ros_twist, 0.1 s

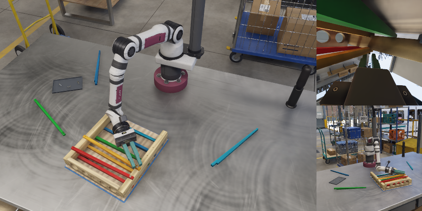R 544 60 839, 69 71 -12, -72 70 -3, 14. Camera 1027 354 1741, -63 -26 -73, -36 93 -2

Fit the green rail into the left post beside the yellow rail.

twist: {linear: {x: -0.004, y: -0.029, z: 0.066}, angular: {x: -0.03, y: 0.09, z: 0.08}}
gripper: {position: 0.019}
